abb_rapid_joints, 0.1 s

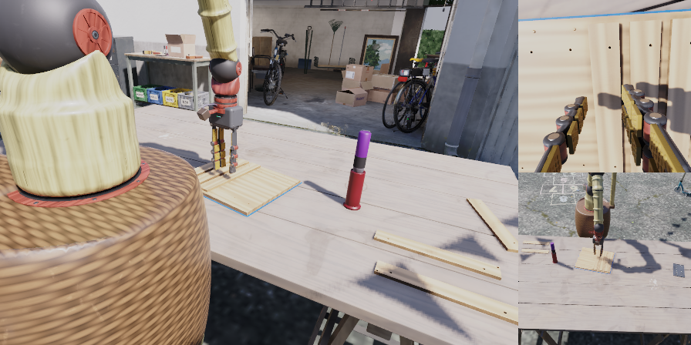R joints -8 19 42 95 0 23 19, 519 72 65, 0 0 -100, 20 98 0, 41. Torso joints 255. Base. Camera -222 -411 437, 82 41 -41, 46 -89 4
MoveAbsJ [-8.2,18.9,42.5,95.4,0.4,23.0,19.3], vmax, fine, tool0;
g_MoveTo 41.5;
Set_torso [255.0];
Set_base [0.0,0.0,0.0];

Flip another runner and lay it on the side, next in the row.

MoveAbsJ [-4.7,17.6,43.2,97.1,0.4,22.1,21.3], vmax, fine, tool0;
